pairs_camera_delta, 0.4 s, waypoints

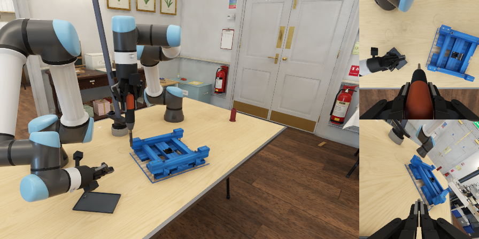R -279 199 866, 46 3 89, 73 -58 -36, 2. L -188 -57 829, -2 93 37, 68 -26 69, 36. Camera 624, 4 -92 -38

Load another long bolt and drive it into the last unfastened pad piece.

R: position x=+19 y=-6 z=+17 rotation rx=+26.9 ry=+8.3 rz=+26.0 grip=-1 | L: position x=-43 y=+38 z=-7 rotation rx=-0.2 ry=-0.1 rz=+0.3 grip=-35
